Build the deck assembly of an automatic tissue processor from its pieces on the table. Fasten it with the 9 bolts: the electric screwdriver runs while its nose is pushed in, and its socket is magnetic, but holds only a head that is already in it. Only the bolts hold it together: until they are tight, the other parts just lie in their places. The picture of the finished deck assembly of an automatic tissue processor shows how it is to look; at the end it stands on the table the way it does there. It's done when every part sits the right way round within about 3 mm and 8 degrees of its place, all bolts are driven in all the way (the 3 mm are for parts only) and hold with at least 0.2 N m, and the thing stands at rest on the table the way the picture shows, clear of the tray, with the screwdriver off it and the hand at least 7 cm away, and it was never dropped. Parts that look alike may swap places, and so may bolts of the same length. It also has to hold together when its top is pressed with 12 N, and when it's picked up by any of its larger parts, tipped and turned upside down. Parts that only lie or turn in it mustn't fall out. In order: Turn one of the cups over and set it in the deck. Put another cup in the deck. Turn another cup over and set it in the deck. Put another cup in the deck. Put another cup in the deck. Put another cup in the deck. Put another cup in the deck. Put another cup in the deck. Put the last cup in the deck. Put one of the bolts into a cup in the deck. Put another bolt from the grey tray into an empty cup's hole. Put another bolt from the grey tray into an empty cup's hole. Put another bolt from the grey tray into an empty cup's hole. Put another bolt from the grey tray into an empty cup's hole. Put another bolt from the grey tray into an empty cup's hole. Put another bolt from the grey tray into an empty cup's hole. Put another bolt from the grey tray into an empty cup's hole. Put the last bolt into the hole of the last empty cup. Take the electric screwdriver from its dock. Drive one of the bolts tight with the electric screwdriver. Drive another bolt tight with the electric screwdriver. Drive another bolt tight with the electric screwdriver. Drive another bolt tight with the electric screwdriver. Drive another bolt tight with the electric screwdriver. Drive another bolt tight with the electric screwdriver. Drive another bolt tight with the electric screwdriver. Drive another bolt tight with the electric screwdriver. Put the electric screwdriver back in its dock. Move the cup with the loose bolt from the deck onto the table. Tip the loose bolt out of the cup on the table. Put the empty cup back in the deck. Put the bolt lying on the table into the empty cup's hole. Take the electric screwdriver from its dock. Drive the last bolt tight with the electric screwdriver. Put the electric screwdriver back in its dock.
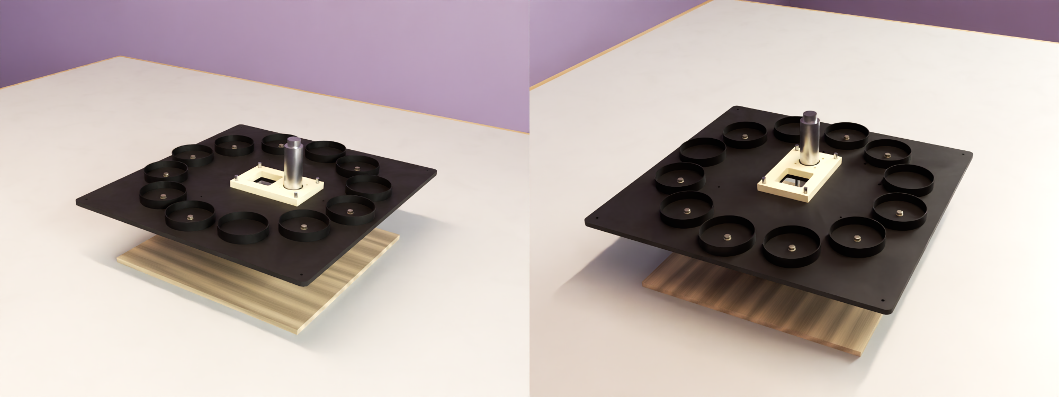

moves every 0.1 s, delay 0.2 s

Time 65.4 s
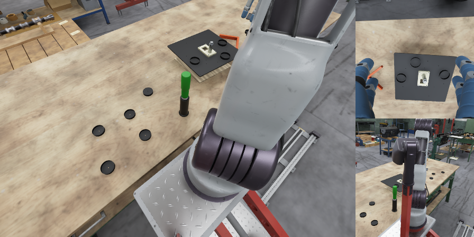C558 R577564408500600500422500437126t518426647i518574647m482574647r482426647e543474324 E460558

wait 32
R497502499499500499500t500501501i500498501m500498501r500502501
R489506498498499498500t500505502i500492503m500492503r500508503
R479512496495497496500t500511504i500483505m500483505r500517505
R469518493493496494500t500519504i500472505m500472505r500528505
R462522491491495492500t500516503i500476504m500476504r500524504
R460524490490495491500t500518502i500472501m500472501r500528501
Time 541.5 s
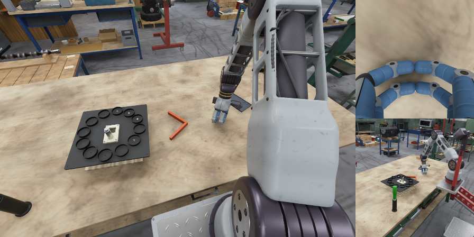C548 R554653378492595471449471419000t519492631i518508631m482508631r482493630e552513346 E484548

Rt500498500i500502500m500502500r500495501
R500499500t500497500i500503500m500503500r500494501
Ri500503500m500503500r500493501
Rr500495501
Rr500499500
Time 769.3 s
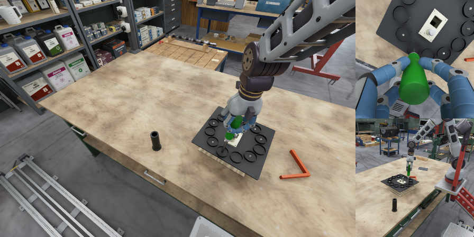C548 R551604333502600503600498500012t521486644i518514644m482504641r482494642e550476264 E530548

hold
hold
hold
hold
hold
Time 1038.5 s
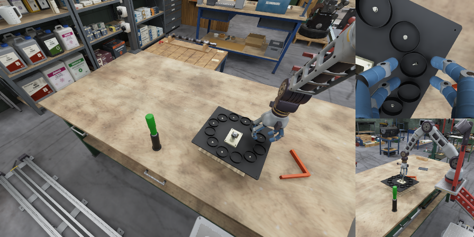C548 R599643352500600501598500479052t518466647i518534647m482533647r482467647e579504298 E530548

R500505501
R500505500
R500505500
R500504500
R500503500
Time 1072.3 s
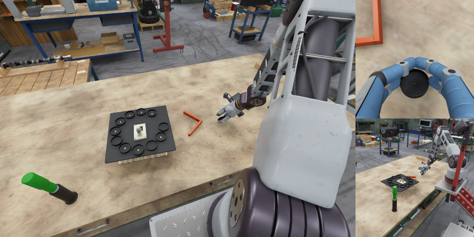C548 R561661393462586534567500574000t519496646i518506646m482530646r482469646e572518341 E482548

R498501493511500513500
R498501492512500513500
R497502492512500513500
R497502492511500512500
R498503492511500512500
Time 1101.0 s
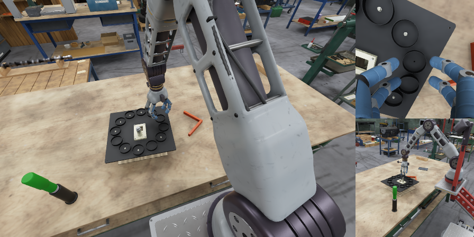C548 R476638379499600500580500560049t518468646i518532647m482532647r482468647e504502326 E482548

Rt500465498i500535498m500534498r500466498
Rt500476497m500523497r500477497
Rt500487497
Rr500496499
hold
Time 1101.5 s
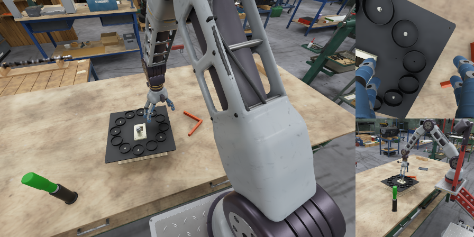C548 R476638379499600500580500560126t518428647i518572647m482572647r482428648e504502326 E482548

hold
Rt500501500
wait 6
Rt500502500i500499500m500499500r500501500
R506499502t500505500i500495500m500495500r500504500
R514498504t500506500i500494500m500494500r500506500
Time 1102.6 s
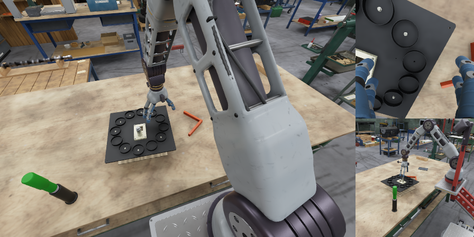C548 R476638379499600500580500560126t518427647i518574647m482574647r482426647e504502326 E482548

R524497506501500501500i500492499m500492499r500508499
R531497508t500504500i500496499m500496499r500504499
R537496508501500501500t500506500i500495499m500495499r500505499
R539495509502499501500t500509500i500495500m500495500r500505500
R540494509t500509500i500492500m500492500r500508500
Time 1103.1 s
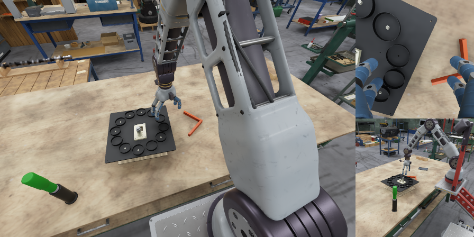C548 R487637382498600501580501560114t518434647i518564647m482565647r482435647e509501327 E482548

R539496510501500500500t500508500i500490500m500490500r500509500
R539497510501500501500t500506500i500489500m500489500r500511500
R540498509t500506500i500489500m500489500r500511500
R539498509502499500500t500505500i500489498m500489498r500512498
R537499509502500500500t500506500i500494500m500494500r500511495
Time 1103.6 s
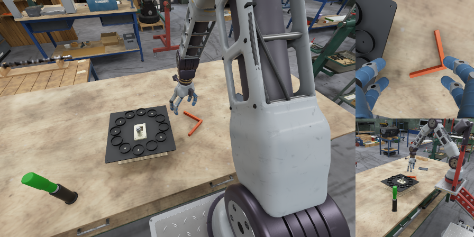C548 R508635387496600504580501560089t518447647i518552646m482552646r482448647e522498328 E482548

R537500509502500501500t500507500i500494497m500494497r500511491
R538502511t500508497i500493493m500493493r500505494
R539506510501499501500t500508493i500490488m500490488r500504493
R538510509t500508489i500490487m500490487r500504492
R539516508502500500500t500509488i500490492m500490492r500508493
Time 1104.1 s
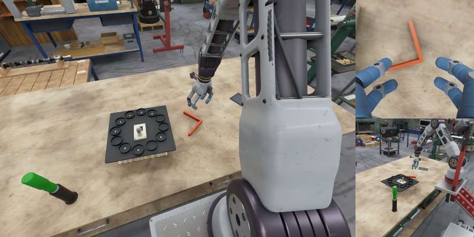C548 R528635393495600506579500561065t518457645i518539641m482539641r482463639e534498330 E482548

R540520509502500500500t500509490i500491496m500491496r500509495
R538527509501500501500t500508494i500490499m500490499r500510498
R535532509501500501500t500506497i500494499m500494499r500510499
R533536509502500500500t500505500i500495500m500495500r500511500
R532537508502499500500t500504500i500494500m500494500r500505500
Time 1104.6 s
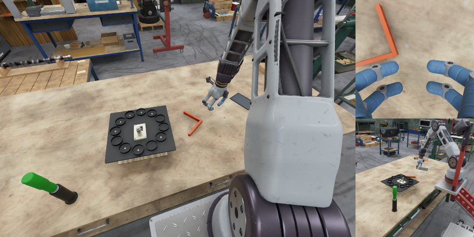C548 R549646397493599508579501561037t518471631i518524631m482524631r482475631e547505337 E482548

R529538509t500504500i500491500m500491500r500505500
R528537509501500501500t500506500i500495500m500495500r500505500
R523530506i500495500m500495500
R517521503501500500500t500505500i500495500m500495500r500505500
R508511502t500504500i500495500m500495500r500505500
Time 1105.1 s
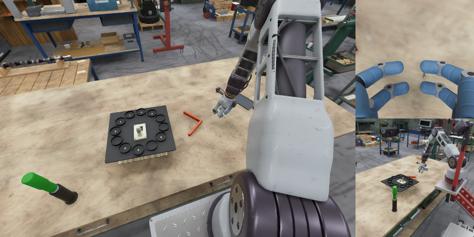C548 R565666402491599510578501562021t518478630i518515631m482515631r482484631e559521347 E482548

R503505501501500500500t500505500
Rt500505500
Rt500505500
Rt500505500
Rt500502499i500496498m500496498r500504498
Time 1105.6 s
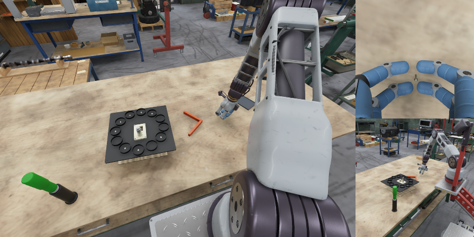C548 R568670403491599511578500562009t518486631i518510631m482510631r482490631e562527349 E482548

Rt500504497i500491495m500491495r500508495
Rt500501500i500501500m500501500r500499500
Ri500503502m500503502r500497502
hold
Ri500502501
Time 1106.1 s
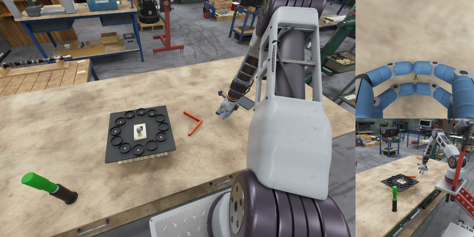C548 R568670403491599511578500562000t518490629i518507629m482508629r482492629e562526349 E482548

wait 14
R499500501
R499502503
R498503504
R498503504
R498503504
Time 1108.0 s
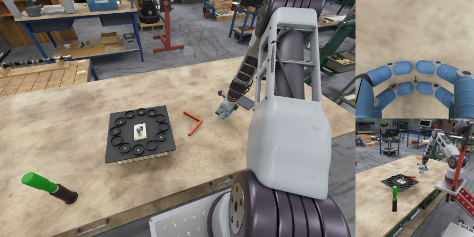C548 R568670404491599511578500562004t518490630i518510631m482510631r482490631e562527349 E482548

R498504504
R499504502
R499504500
R500503500
R500503500
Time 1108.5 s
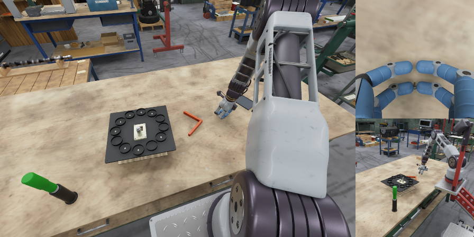C548 R567672405491599511578500562004t518490630i518510631m482510631r482490631e561529351 E482548

hold
R500502500
hold
R500500500
hold
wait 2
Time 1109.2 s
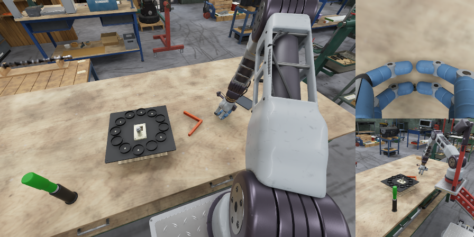C548 R567673405491599511578500562004t518490630i518510631m482510631r482490631e561530351 E482548

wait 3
R500499500501500501500
R499499501t500502500i500499500m500498500r500502500
Rt500505500i500495500m500495500r500505500
Rr500505500
R500499500t500502500i500498500m500498500r500502500
Rt500502499i500497498m500496498r500504498
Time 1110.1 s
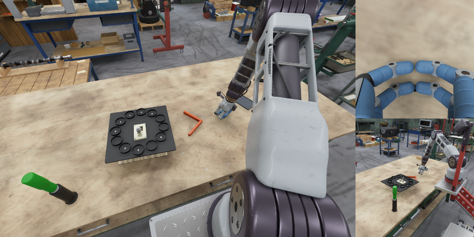C548 R566673406490599512578500562000t518493631i518508631m482507631r482492631e562530351 E482548

Rm500496497
Ri500496498
hold
hold
hold
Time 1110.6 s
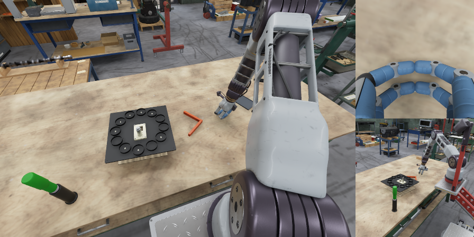C548 R566673406490599512578500562000t518494631i518506631m482507631r482493631e561530351 E482548

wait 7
R500499500500499500500
R500495499500497501500
R500492498498492502500
R499493497495483503500
R497497495493476503500
R496500494492472503500
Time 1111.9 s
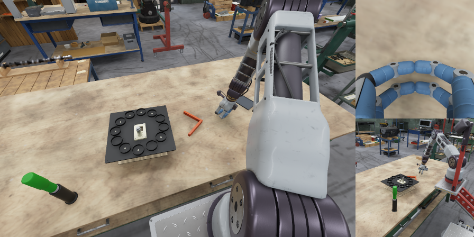C548 R566671405489599511575502566000t518494631i518506631m482507631r482493631e562529350 E482548

R496501494492471503500
R497501493491471503500
R498501493491471502500
R499501493491471500500
R499501493492473499500
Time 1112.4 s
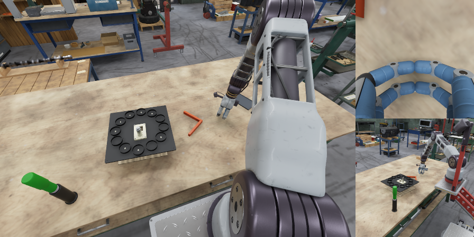C548 R564670401483598489534516593000t518494631i518506631m482507631r482493631e562534352 E482548

R499501495493480499500
R500501497495487499500
hold
hold
R500500500500500500500
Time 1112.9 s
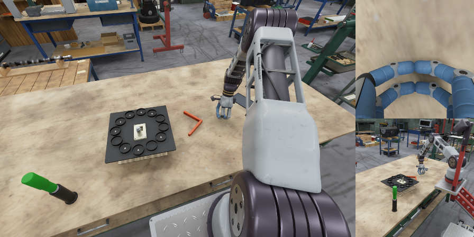C548 R564671398492595471494529596000t518494631i518506631m482507631r482493631e558539355 E482548

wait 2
R500501500i500498499
R499503499m500497498r500503498
R499504499t500501499
R499503499
R500502500i500498499
R500502500
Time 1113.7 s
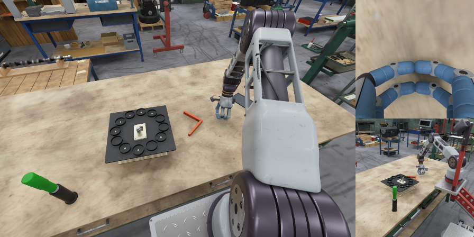C548 R564672397493595471492529595000t518494631i518507631m482507631r482493631e558540356 E482548

R500502500m500497499
R500502500
R500500500
hold
hold
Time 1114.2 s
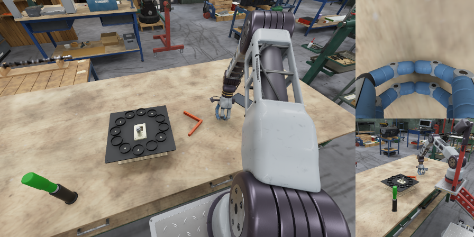C548 R564672398493595471493529595000t518493630i518506631m482506631r482493631e558540356 E482548

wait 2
Ri500499499m500498498r500502498
Rt500499500i500500499m500500499r500501499
Rt500497500i500503500m500503499r500498499
Rt500496500i500504500m500504500r500496500
Rm500504500
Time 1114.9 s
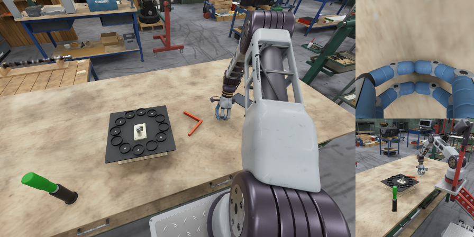C548 R564672397493595471493529595000t518493630i518507631m482506631r482493631e558540356 E482548

hold
Rt500499500i500502500m500503501r500498500
Rt500497500i500504500m500506501r500497500
R500499500i500503500m500507501r500497500
hold
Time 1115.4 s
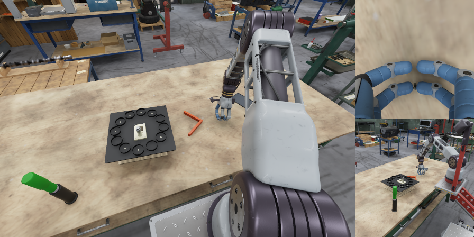C548 R564672397493595471493529595006t518489630i518511631m482510630r482489631e558540356 E482548

Rt500499500
Rm500499500
hold
hold
R500499500
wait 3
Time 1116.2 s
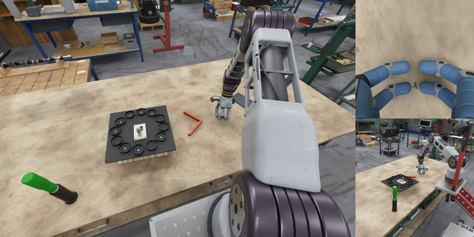C548 R564672397493595471493529595012t518486631i518514631m482515631r482486631e558540356 E482548

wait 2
R500500500500500502500
R501498500501500505500
R502496499502500511500
R503495499503501518500
R504496500504502522500
R504497500505502524500
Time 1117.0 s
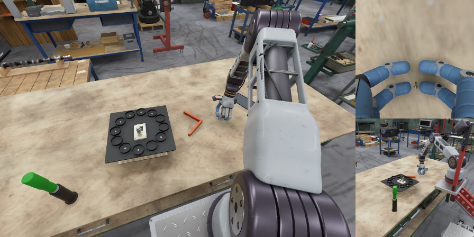C548 R564671397482594472489526596012t518486631i518514631m482514631r482486631e561539355 E482548

R505498500505503525500
R506498500504503525500
R505498500504504525500
R505498500504504525500
R506499499503504525500
